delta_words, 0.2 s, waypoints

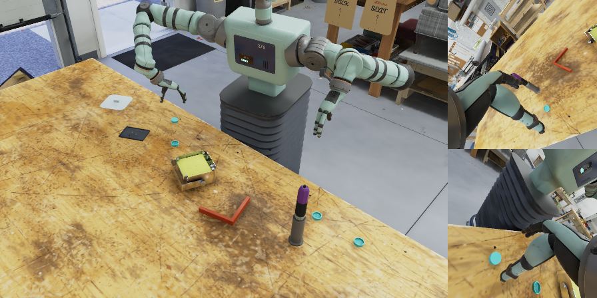R -225 916 1535, 2 100 0, 100 -2 2, 81, tips 13 -10 103, 20 88 104, 5 89 105. L 310 719 1053, 0 100 0, 56 0 83, 81, tips 13 10 103, 18 -89 104, 3 -89 105. Base. Camera 1026, 0 61 79, 100 0 0

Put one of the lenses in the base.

R down 15 tipnear 1 tipleft 1 close 12t500515503i500491502m500494500 L right 0 B500501500
